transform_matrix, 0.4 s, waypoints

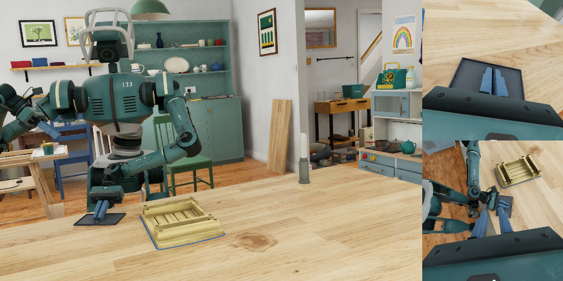R 376 -172 299, 0 70 -71, 99 8 8, 24. L 451 -51 18, 84 -22 -50, -26 -97 0, 6. Base. Camera 1702 215 447, -98 11 -16, 12 99 -8
right matrix: -0.118 0.993 0.002 0.376 0.707 0.083 0.703 -0.172 0.698 0.084 -0.711 0.299; gripper: 0.024
left matrix: 0.485 -0.261 0.835 0.451 -0.134 -0.965 -0.224 -0.051 0.864 -0.004 -0.503 0.018; gripper: 0.006
base: 0.000 0.000 0.000

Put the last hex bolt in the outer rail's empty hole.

left matrix: 0.553 -0.195 0.810 0.451 -0.015 -0.975 -0.224 -0.050 0.833 0.111 -0.542 0.032; gripper: 0.000
